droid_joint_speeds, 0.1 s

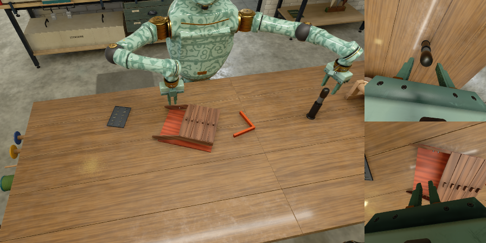R joints 106 53 -90 115 -123 111 -153, 470 -230 162, 1 1 -100, 0 100 1, 17. L joints 104 60 -75 57 129 -130 148, 559 542 216, 0 0 -100, -97 -25 0, 56. Torso joints 234. Base. Camera 1353 -336 1068, -63 11 -77, 17 98 0

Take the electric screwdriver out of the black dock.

[0.00, 0.00, 0.00, 0.00, 0.00, 0.00, 0.00, 0.85, -0.28, 0.06, 0.03, 0.13, -0.21, 0.37, -0.16, 0.49, 0.000, 0.000, 0.000, 0.00]
